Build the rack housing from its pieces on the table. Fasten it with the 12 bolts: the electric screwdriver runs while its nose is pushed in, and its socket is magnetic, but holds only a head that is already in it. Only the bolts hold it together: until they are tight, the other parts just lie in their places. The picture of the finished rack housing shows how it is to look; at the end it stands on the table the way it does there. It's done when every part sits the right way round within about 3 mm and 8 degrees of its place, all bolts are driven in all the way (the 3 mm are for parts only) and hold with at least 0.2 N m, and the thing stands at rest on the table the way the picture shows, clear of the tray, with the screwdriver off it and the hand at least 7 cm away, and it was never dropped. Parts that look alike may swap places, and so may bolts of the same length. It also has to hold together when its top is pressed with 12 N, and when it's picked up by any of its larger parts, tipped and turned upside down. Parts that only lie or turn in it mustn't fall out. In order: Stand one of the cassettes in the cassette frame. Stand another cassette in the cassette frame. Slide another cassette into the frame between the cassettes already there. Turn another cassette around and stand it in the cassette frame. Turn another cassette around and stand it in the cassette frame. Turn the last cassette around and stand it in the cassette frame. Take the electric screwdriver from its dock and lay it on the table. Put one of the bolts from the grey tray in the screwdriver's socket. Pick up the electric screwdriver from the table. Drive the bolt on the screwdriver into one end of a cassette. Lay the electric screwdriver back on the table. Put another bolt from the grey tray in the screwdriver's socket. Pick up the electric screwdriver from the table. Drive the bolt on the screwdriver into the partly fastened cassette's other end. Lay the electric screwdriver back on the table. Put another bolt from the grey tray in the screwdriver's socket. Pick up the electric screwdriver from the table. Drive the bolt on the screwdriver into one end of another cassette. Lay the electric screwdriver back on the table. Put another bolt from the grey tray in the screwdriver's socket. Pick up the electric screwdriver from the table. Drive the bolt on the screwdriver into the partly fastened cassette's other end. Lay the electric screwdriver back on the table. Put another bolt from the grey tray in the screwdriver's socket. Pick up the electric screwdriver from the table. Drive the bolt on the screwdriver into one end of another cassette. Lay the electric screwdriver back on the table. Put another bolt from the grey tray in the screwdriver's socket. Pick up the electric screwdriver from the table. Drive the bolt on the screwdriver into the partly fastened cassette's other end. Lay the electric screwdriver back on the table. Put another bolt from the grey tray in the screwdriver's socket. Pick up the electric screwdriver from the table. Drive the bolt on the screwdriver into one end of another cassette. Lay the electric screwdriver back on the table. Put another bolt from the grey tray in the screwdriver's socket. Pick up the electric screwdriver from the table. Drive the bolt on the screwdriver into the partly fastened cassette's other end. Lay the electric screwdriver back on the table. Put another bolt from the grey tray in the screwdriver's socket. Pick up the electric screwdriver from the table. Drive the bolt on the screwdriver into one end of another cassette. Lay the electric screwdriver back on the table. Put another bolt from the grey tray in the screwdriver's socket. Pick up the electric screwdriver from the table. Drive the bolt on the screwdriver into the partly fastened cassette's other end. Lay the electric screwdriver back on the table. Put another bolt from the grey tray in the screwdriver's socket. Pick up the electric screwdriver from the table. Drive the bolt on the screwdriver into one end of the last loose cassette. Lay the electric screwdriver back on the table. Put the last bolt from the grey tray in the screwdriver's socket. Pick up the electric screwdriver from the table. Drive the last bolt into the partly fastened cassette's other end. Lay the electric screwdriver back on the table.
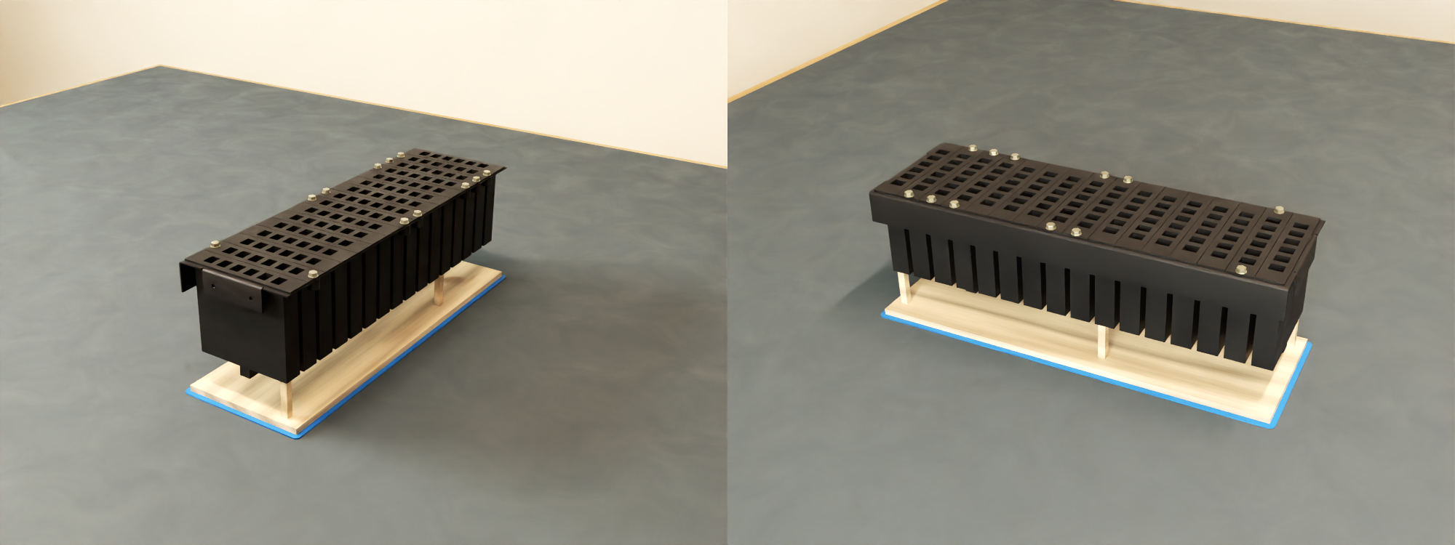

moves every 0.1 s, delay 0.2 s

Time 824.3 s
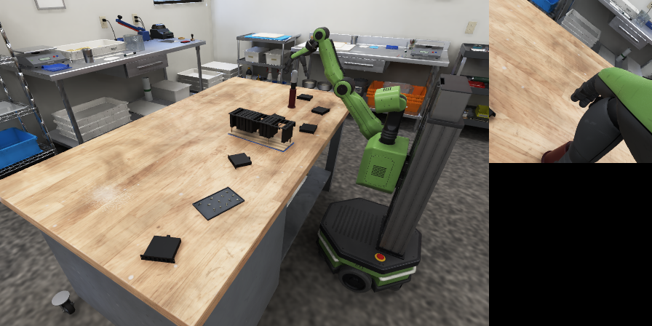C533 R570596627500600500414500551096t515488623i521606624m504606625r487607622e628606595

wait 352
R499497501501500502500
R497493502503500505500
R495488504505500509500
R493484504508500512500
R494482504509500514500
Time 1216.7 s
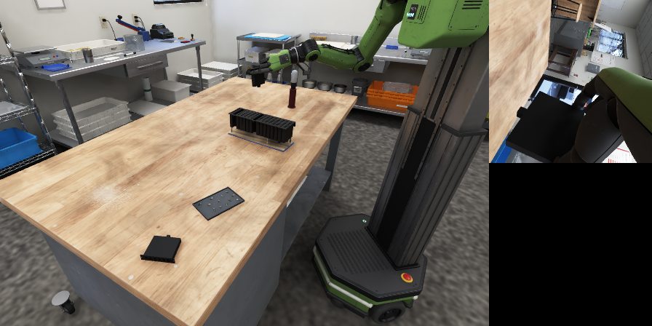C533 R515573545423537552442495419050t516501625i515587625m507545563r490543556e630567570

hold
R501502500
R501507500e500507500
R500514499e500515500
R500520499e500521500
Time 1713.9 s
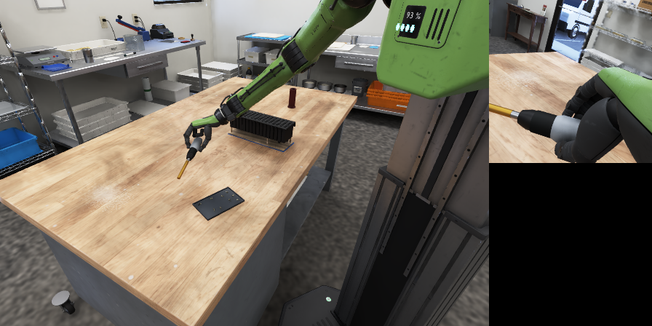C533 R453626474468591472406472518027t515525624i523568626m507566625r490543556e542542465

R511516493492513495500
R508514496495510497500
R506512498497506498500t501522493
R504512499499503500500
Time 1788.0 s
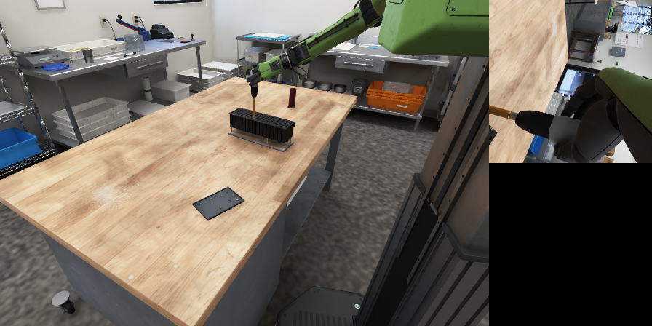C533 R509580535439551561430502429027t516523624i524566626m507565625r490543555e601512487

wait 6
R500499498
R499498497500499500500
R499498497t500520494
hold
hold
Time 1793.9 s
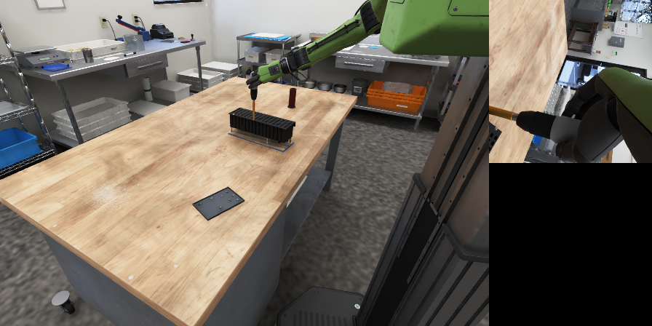C533 R509583534442550564425499433026t514524624i523566626m505565625r490543555e601517484

R501504501
hold
R502505501500501500500
hold
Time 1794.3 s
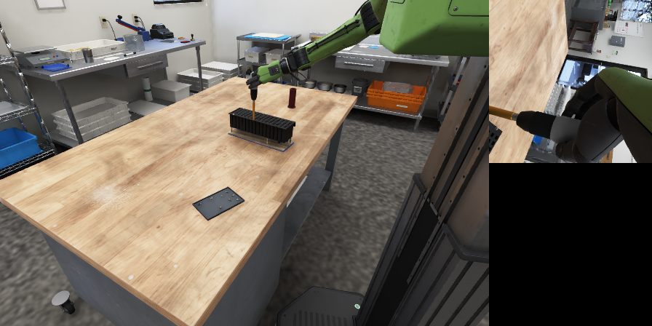C533 R509583534443550565425500434026t514524624i523566626m505565625r490543555e601517484

hold
R502504501500501499500t506536486
hold
hold
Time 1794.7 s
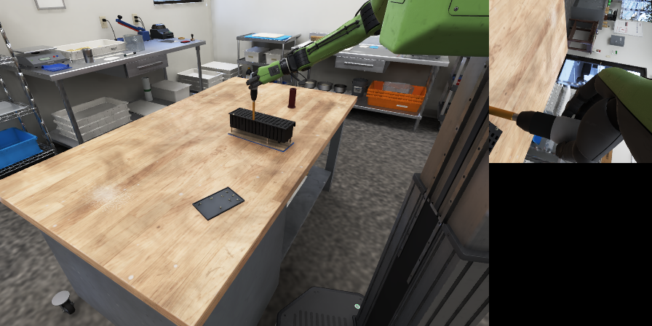C533 R509584534442550565425499434026t514524624i523566626m505565625r490543555e601517484

R502504502
R502504502500502499500
R501505501
hold
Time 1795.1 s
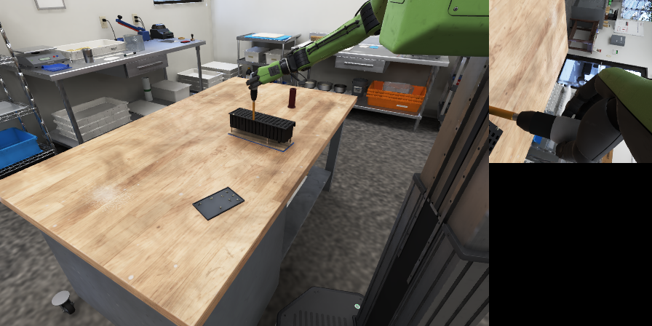C533 R509584534443550565425500434026t514524624i523566626m505565625r490543555e601517484

R502505501t507536486
hold
R502505502499501500500
hold
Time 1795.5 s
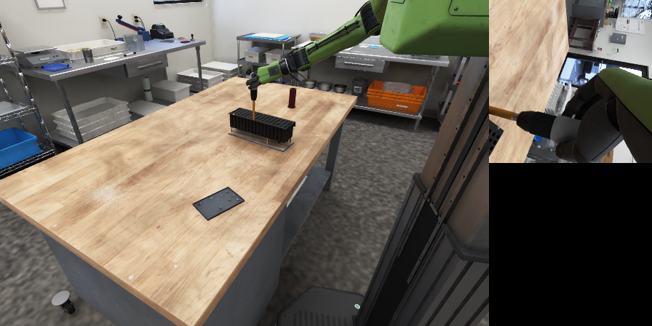C533 R509584534444550566424500435026t514524624i523566626m505564625r490543555e601518484

hold
Ri497480493m500487495
hold
Rt508537485
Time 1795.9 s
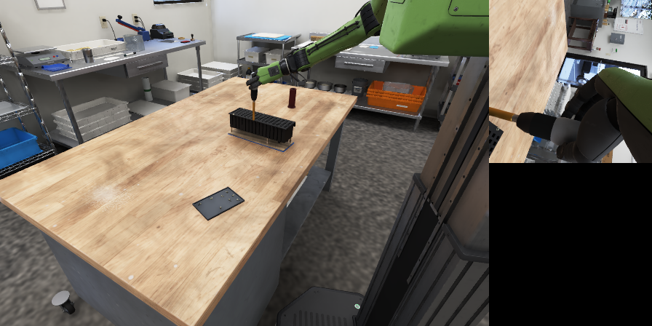C533 R509584534443550565424499435026t513523625i523565626m506563624r490543555e601518484

hold
Rm500486494
hold
hold
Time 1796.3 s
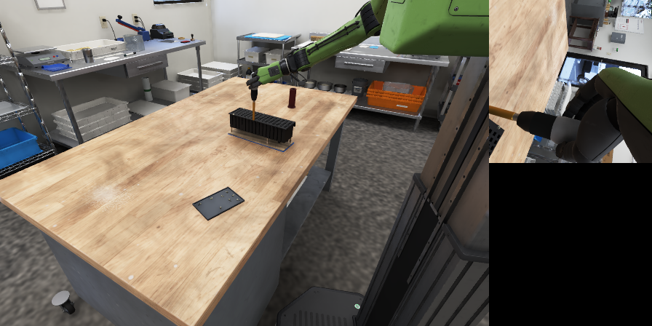C533 R509584535444550566424499435026t514524624i522565626m506564625r490543556e601518484

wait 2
R502503500
R502501500500499499500
R502500500500498500500t508537486
R502499501500498500500
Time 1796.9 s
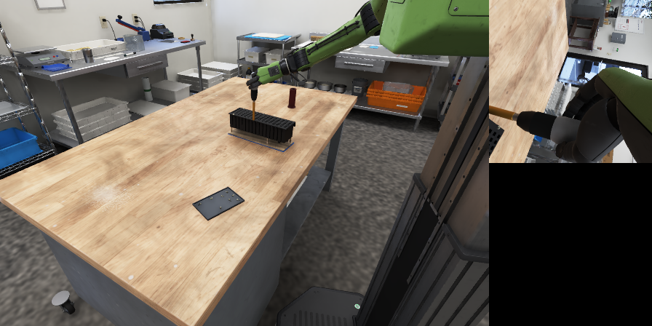C533 R509584535444550566424500435026t514524624i522565626m506564625r490543555e601518484

R502498501499498500500
R502498500
R501498500500498500500
R501497499500498500500
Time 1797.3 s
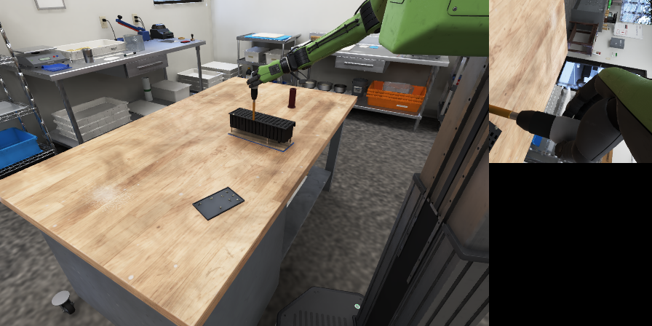C533 R510583535441550564426499432026t515524624i523566626m506564625r490543555e601516485

R501495499500498500500
R500492499500497500500
R499490499500496500500
R500491500500496500500t503536486i498478492
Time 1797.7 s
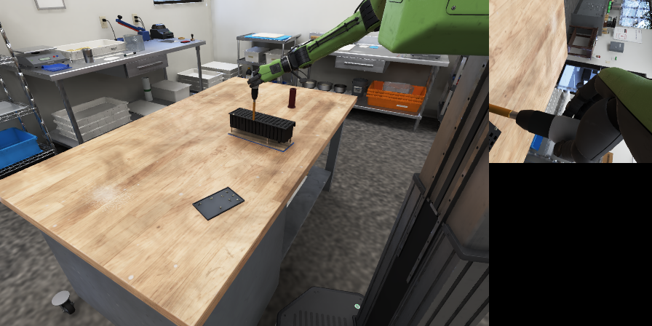C533 R510582535440550562428500430026t517524624i523566626m507564625r490543555e602515485

R500491500500495500500m499487495
R500491500500495500500
R500493500499496500500t501536486
hold
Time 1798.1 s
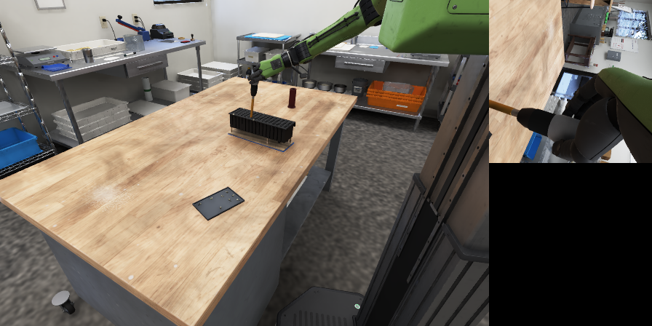C533 R510578535436550558433500426026t518524624i523566626m506563625r490543555e601511487

Rm499487494
hold
hold
Rt502536486
hold
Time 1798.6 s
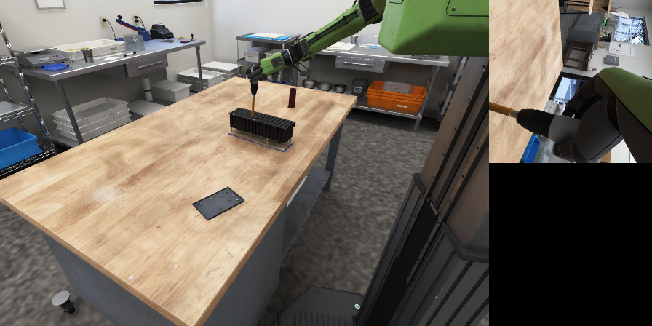C533 R510577535434551556435499424026t517524624i523566626m506563625r490543555e600510488

hold
Rt502536486
hold
hold
Rt501536486
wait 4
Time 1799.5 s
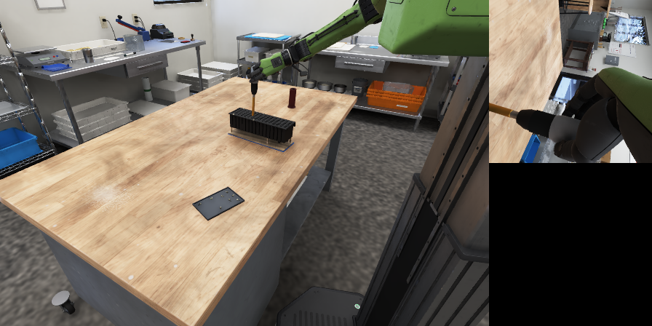C533 R510577535434551556435499424026t516524624i523566626m506563625r490543555e600510488

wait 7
Rt501536486
hold
hold
hold
hold
hold
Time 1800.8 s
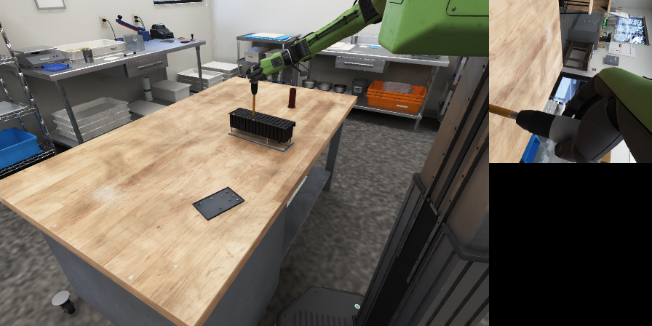C533 R510577535434551556435499424026t515524624i523566626m506564625r490543555e600510488

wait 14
R500497500t501533487i498480493m500488494
R501493500500497498500t500530489i498482494m500489495
R503489501497496497500t500528491i498483495m500490496
R506492503490501498500t500526492i497484495m500491497
R508496505483506500500t500525493i498485496m500492497
R509497506480509500500t500524493i498486496
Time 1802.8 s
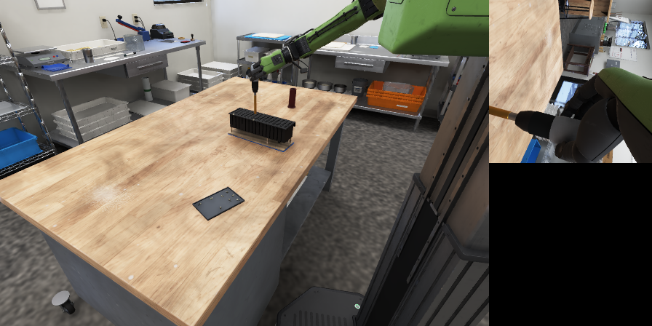C533 R510575535434553553437499422026t514524624i524565626m506564625r490543555e600506489

R509498507480510500500t501524493m499493497
R509503506482511501500t502524493i498488496
R509508503483512501500t502523494
R508510501485511501500
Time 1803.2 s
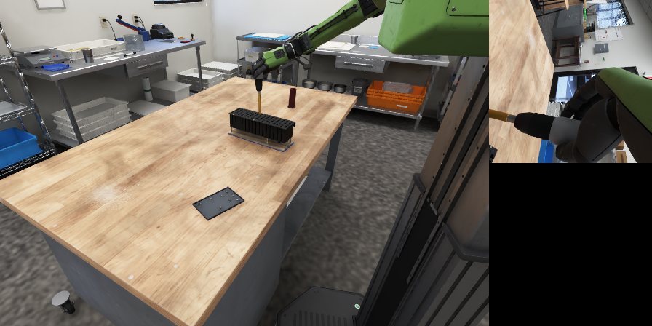C533 R514574537439567544429479433027t513523624i524565626m507564625r490543555e599506489

R506509501488510502500
R505507501491507501500
R504505500494504501500t503523494
hold
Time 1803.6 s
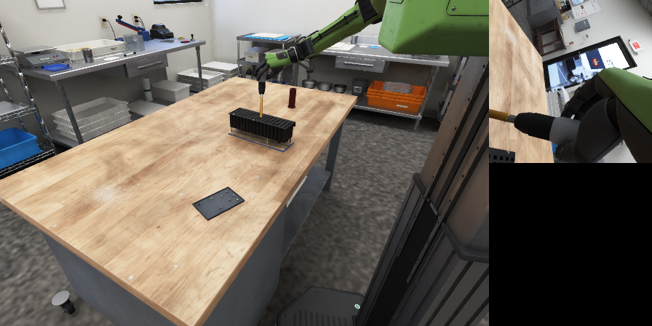C533 R518578538444574537420464452027t513523624i524565626m506564625r490543555e600511487

R500500499499501500500
hold
hold
Rt503523494
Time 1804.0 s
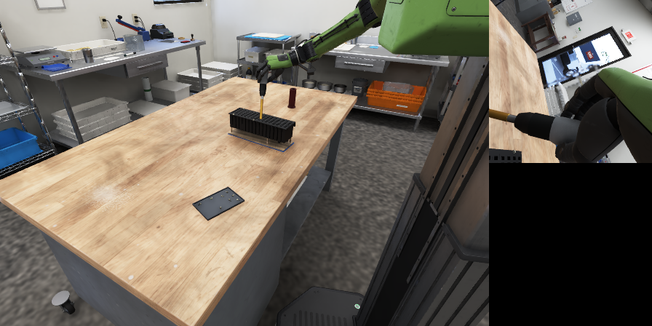C533 R519580538445576535419461457027t514523624i524565626m506564625r490543555e600512487

R499498499 B500500505
R494497495501499500500 B500500515
R484495488501498500500t504523494 B500500529
R477494480501498501500 B500500543
R475492476501497501500 B500500555
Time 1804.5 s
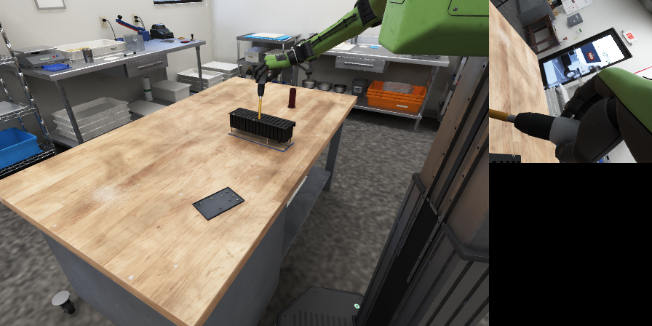C533 R515580536444576533420461455027t514523624i524565626m506564625r490543555e598512487

R478492475501497501500 B500500563
R483493478501497501500 B500500569
R489494483500497501500 B500500573
R493494487 B500500576
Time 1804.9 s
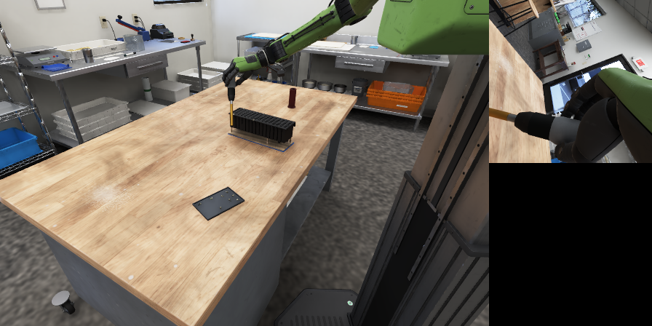C533 R481577513438575523430461440027t515523624i524565626m506564625r490543555e579510487

R497496491500499500500 B500500574
R500498497 B500500570
R503501504 B500500563
R504502511500501500500 B500500553
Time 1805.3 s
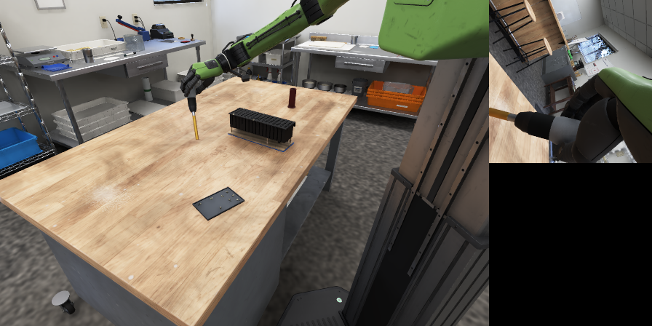C533 R448575479434574507448461424027t515523624i524565626m506564625r490543555e552510483

R505503519500502499500 B500500542
R506505524499503499500 B500500529
R508506529499503499500t504523494 B500500516
R510506532500504499500
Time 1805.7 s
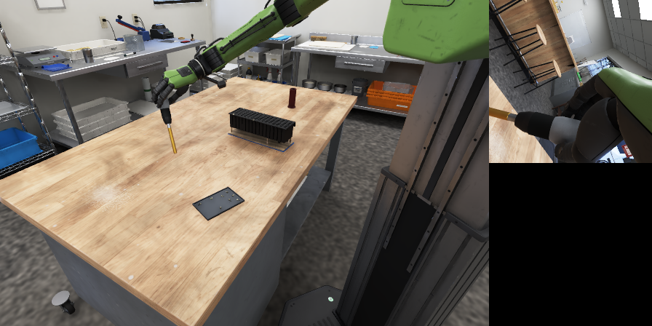C533 R433576458434575497460461417027t515523624i524565626m506564625r490543555e533510475

R510505530500504499500i497487496
R508504521
R504502511
R501500504500500499500t503522494
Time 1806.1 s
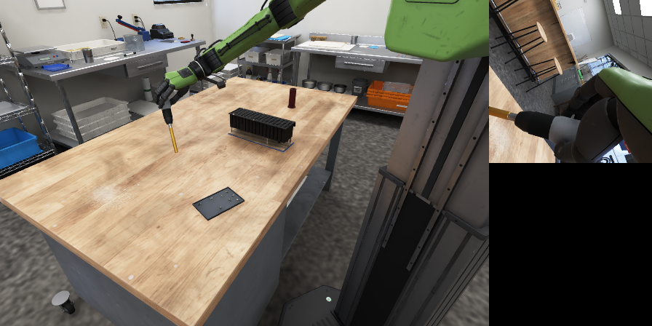C533 R434579467435576498457461418027t515523624i524565626m506564625r490543555e531511473

hold
hold
hold
Rt502522494
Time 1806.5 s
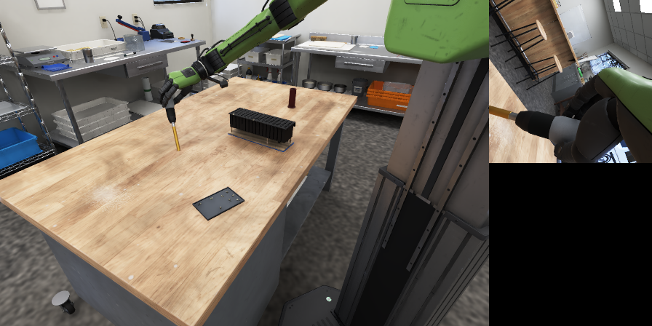C533 R435580470435576498456461419027t516523624i523566626m506564625r490543555e531512473

hold
hold
hold
Ri499487496
hold
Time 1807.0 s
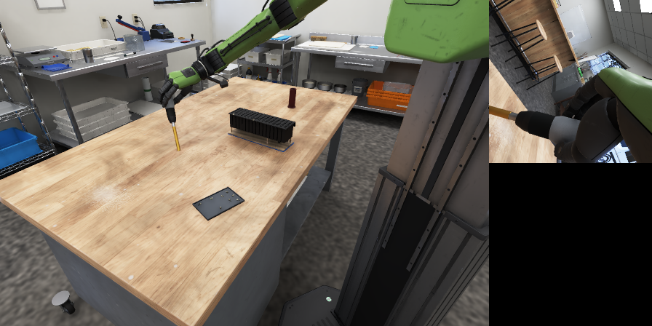C533 R435580470435576499456461419027t515523624i523566626m506564625r490543555e531512473

hold
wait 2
R501500500
R501505500
R500514499e500515500
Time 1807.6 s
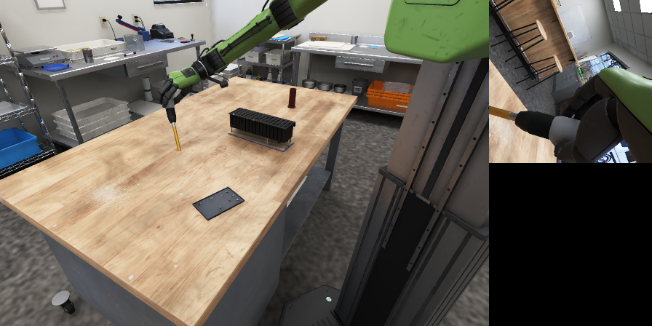C533 R435580470435576499456461419027t515523624i524565626m506564625r490543555e531512473

R500521499e500523500
R499524500t502522494e499525500
R499522501e499523500
R500516500
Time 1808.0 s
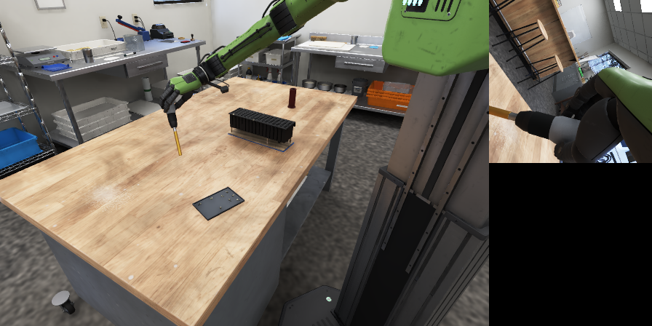C533 R435586470435576498456461419027t515523624i524565626m506564625r490543555e531518473

R500507500
hold
hold
hold
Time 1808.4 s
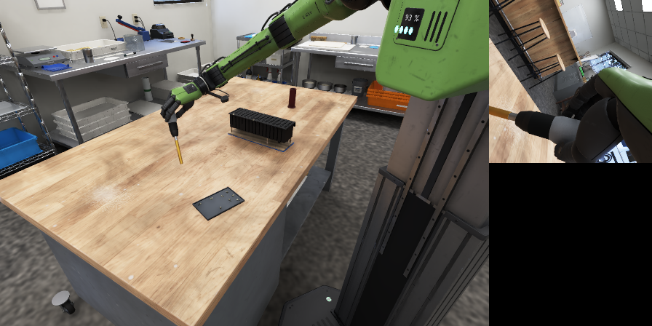C533 R435593470435576499456461419027t515523624i524565626m506564625r490543555e531525473

hold
hold
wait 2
R501501499499501499500
R503506500496504496500
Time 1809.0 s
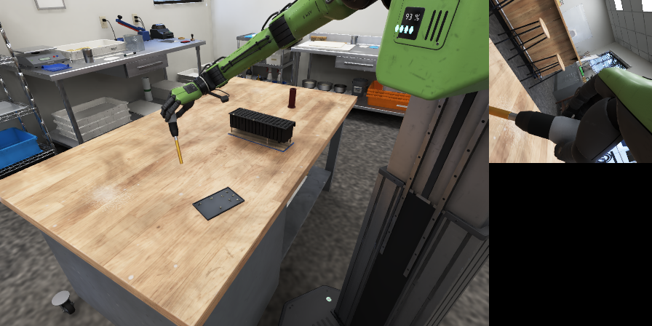C533 R435593470435576499456461419027t515523624i524565626m506564625r490543555e531525473

R505512502493508493500
R508518503489513491500
R510523503487516489500
R512525502486517489500
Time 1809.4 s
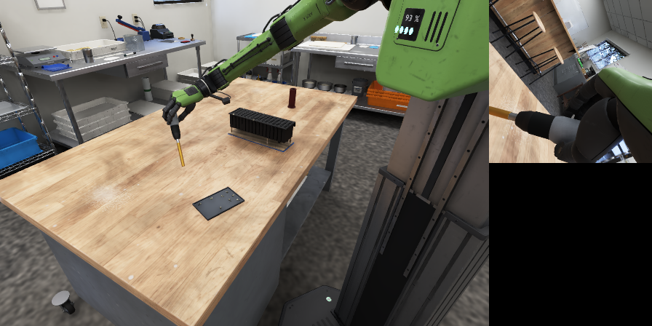C533 R437597471441581498446459426027t515523624i524565626m506564625r490543555e532526473

R512526501485518489500t502522494
R512524500485518489500
R512523500486518489500
R513522500486518490500
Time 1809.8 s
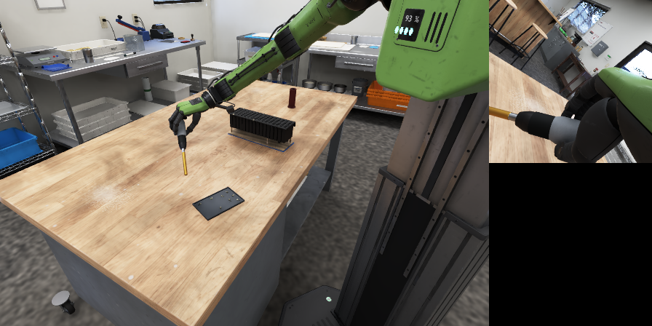C533 R442609471454588493423456453027t515523624i524565626m506564625r490543555e536532471

R513521500486518491500
R513522499486518491500
R513522499486519491500
R514521499485519492500
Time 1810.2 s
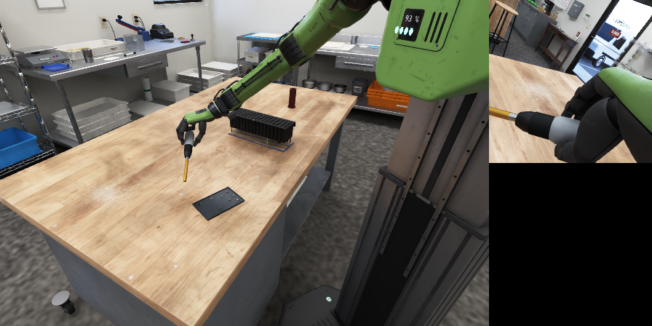C533 R448619471464592485409462485027t515523624i524565626m506564625r490543555e539537469

R515521499485519492500
R515521499486519492500
R515521498487519493500
R514519497489517494500
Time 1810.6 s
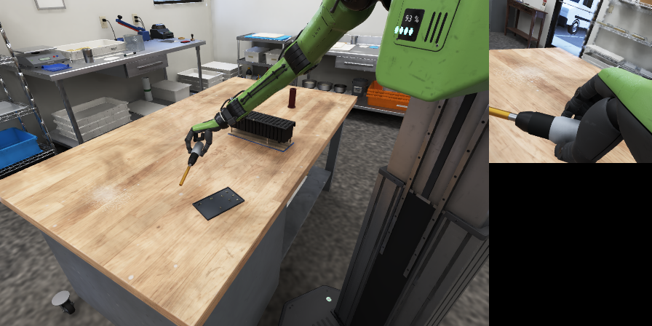C533 R454628470470592473405474519027t515523624i524565626m506564625r490543555e543543466

R511516497491514495500
R508514498494510497500
R505513498496507499500
R503512499
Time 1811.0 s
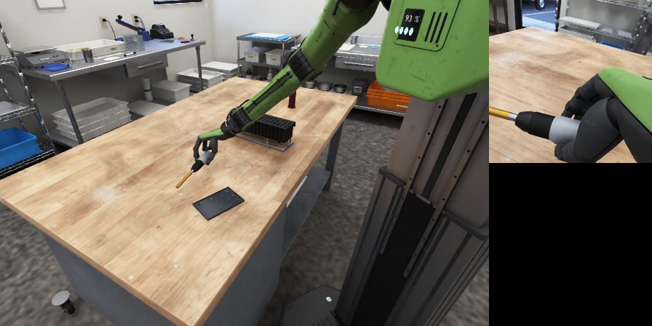C533 R459637469470589466411487544027t515523624i524565626m506564625r490543555e547547463

R501511499500501501500
R501511500501501501500
R501511500501501501500
R500509500501500502500
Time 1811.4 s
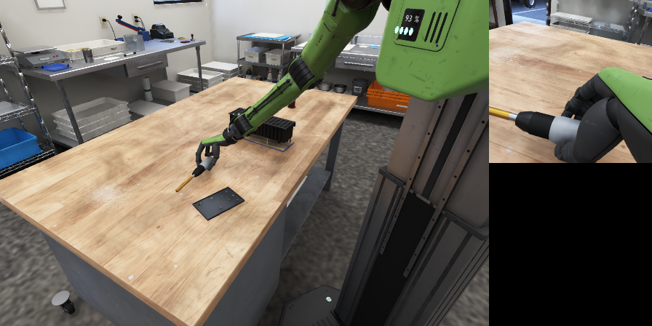C533 R460642469468588466413487549027t515523624i524565626m506564625r490543555e546552459

R499507500500500502500
R499505500500501501500
R500504500
hold
